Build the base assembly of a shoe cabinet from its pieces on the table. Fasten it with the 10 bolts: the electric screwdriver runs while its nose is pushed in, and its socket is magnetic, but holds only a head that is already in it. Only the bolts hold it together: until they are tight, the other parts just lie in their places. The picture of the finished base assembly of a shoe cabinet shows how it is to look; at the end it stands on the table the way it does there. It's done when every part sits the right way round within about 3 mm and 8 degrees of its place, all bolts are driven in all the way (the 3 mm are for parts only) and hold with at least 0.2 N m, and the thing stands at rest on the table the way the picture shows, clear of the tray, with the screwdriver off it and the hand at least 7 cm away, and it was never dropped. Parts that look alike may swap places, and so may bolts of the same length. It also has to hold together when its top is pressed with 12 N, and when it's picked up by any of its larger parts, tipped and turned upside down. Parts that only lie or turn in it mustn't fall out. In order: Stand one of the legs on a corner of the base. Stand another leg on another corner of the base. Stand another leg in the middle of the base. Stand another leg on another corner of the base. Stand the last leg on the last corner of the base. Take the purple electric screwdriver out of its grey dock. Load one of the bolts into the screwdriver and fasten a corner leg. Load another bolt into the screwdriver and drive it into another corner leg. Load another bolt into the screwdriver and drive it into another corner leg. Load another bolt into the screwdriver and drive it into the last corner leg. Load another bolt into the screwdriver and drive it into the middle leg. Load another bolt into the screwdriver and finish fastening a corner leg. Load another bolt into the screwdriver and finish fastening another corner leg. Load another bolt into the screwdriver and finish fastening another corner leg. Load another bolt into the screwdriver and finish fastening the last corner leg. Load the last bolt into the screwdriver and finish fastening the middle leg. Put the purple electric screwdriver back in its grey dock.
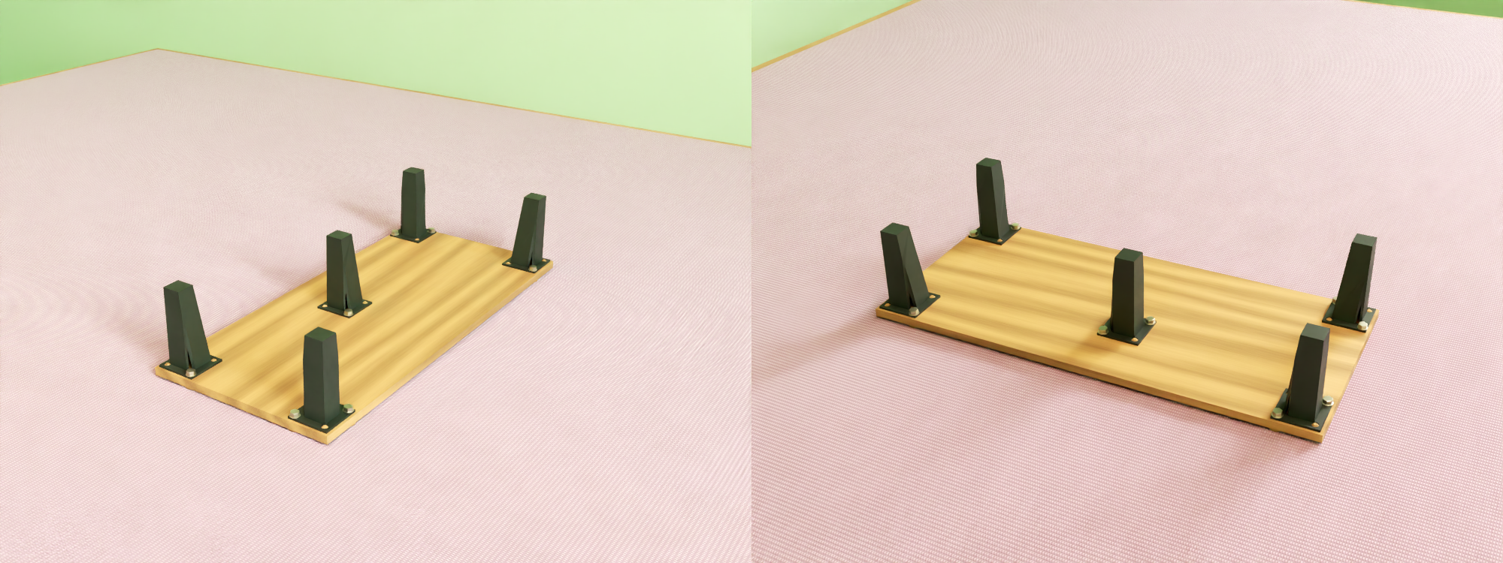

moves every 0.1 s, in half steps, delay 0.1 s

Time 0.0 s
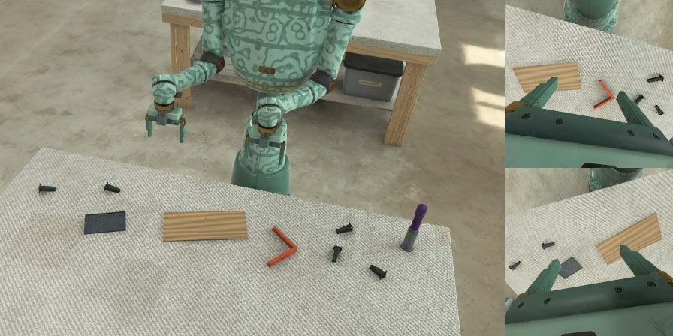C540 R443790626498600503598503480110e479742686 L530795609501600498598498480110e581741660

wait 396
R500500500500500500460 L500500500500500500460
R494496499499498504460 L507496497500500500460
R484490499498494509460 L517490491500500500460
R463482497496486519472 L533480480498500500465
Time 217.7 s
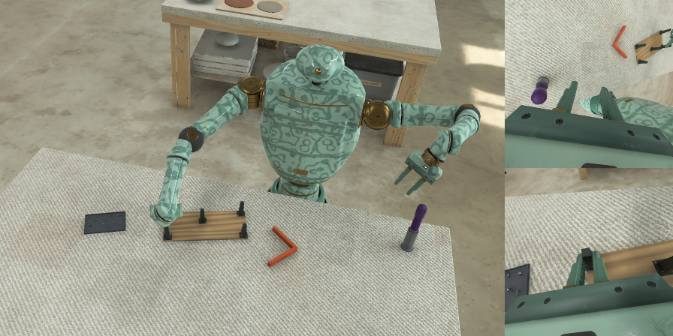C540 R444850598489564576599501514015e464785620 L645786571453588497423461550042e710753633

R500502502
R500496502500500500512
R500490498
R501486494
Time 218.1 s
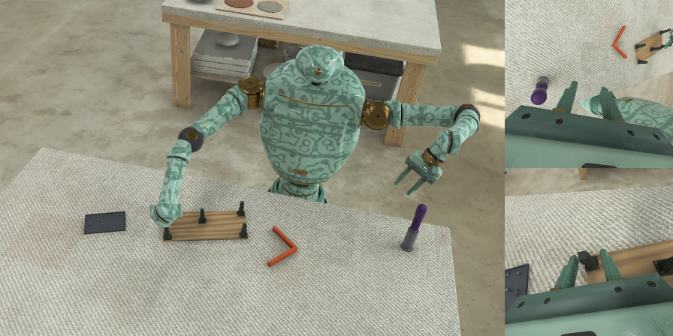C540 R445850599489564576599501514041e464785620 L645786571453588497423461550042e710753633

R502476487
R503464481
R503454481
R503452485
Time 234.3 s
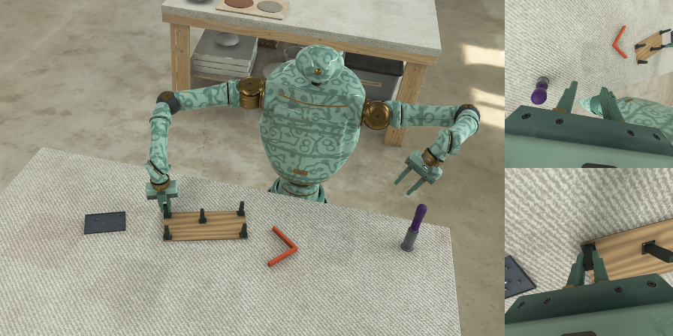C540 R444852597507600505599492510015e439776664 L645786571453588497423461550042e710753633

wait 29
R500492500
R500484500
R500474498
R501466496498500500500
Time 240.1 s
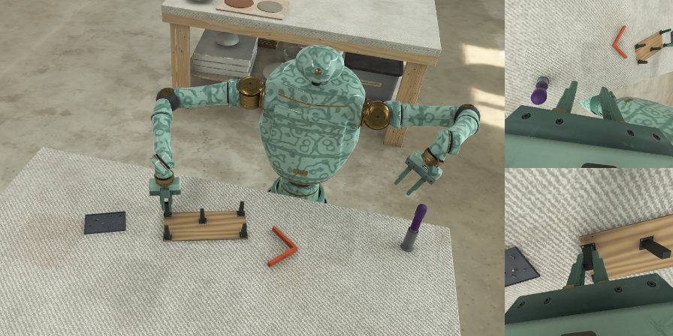C540 R445849597500600497599500511015e439775669 L645786571453588497423461550042e710753633

R500512508
R501510504
R500508500
R500506500
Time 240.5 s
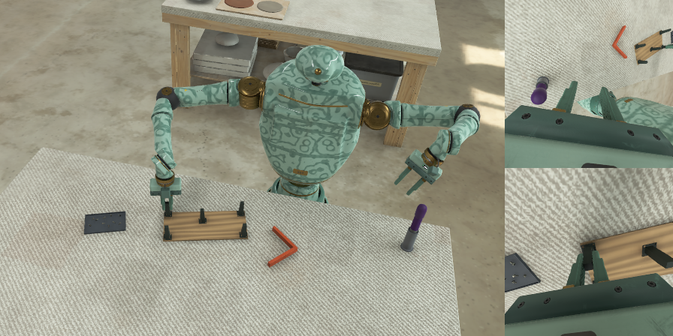C540 R445852598500600497599501511015e439775669 L645786571453588497423461550042e710753633

R500506500
hold
R500502500
hold
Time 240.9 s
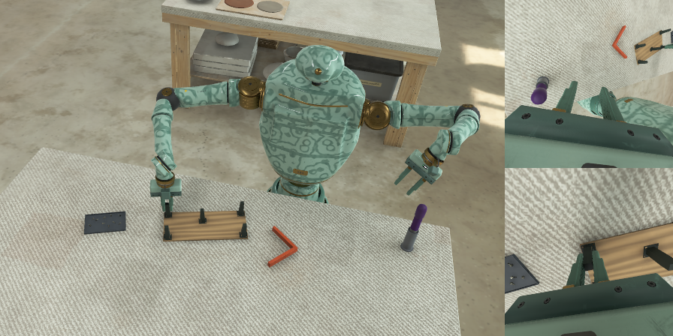C540 R445853598500600497599501511015e439775669 L645786571453588497423461550042e710753633

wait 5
R500502500
R500504500
hold
hold
hold
hold
R500504500500500500519
R500502500
R498500500498500500522
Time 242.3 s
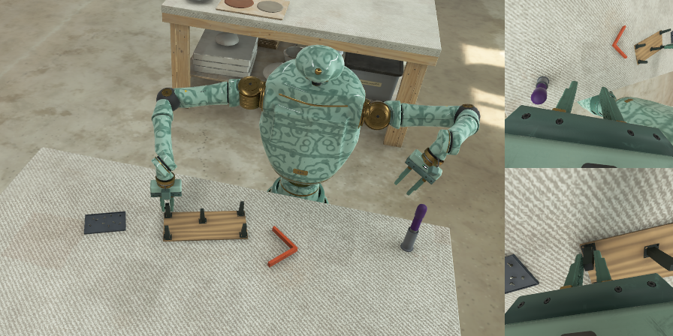C540 R445853598499600498599501511033e439776669 L645786571453588497423461550042e710753633

R500494500
R500488502
R500482502
R500474502
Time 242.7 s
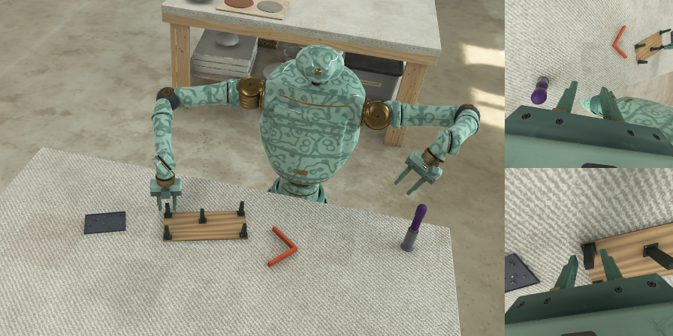C540 R445852598499600497599501511042e439775669 L645786571453588497423461550042e710753633

R500462502
R498452502
R498452502
R498460502
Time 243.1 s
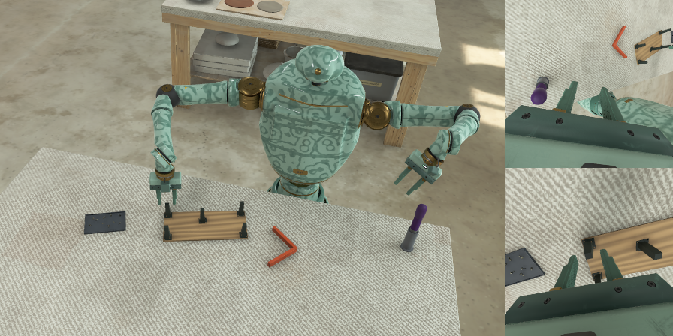C540 R444843598499600496599501511042e438773671 L645786571453588497423461550042e710753633

R500472502
R500484502
R500492500
hold
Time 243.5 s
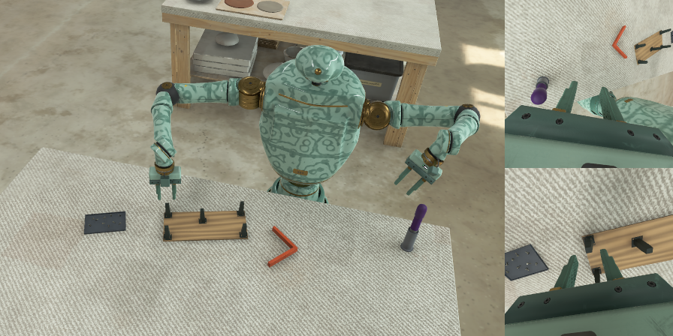C540 R444838599499600497599501511042e438772672 L645786571453588497423461550042e710753633

hold
hold
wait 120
B498498500
B494492500
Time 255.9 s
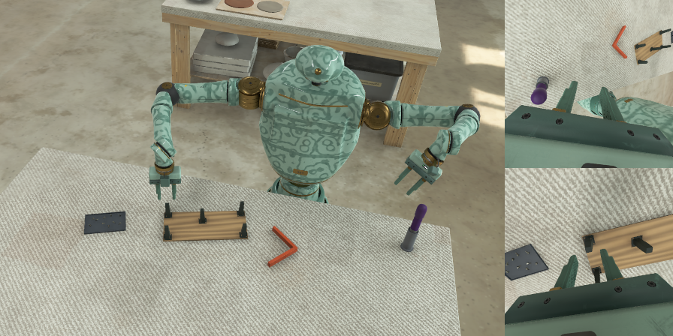C540 R444838599499600497599501511042e438772673 L645787571453588498423461550042e709753633

B488485500
B483478500
R499500504500500500500 B478472500
R498500502 B474467500
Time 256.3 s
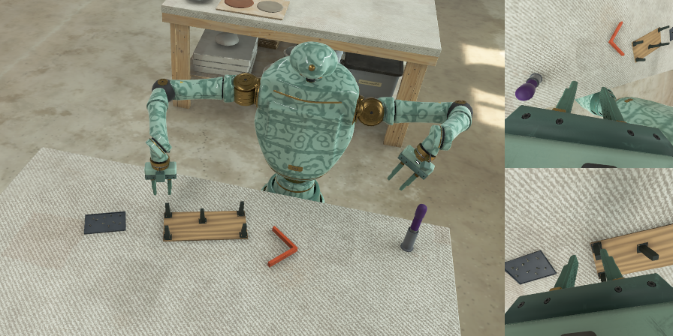C540 R437838608499600497599501511042e431772681 L638786580453588498423461550042e702753642

B471463499
R498498502 B471463499
B471463500
B473465500
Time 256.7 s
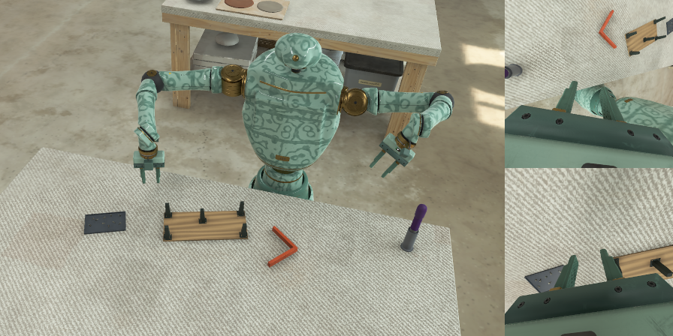C540 R425838622499600497599501511042e421772693 L626786594453588497423461550042e692753653

B477470500
B481476500
B486482500
B492490500
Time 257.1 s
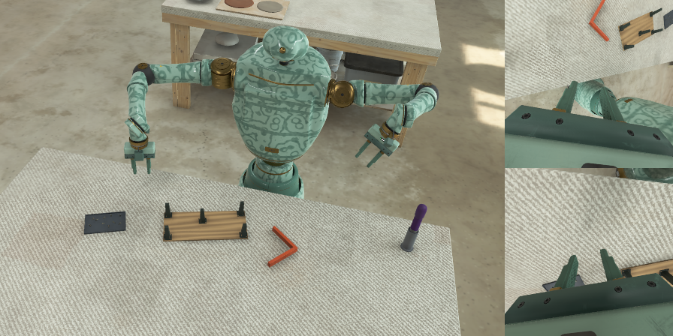C540 R415838634499600497599501511042e409772707 L616786606454588497423461550042e681753668

hold
hold
hold
hold
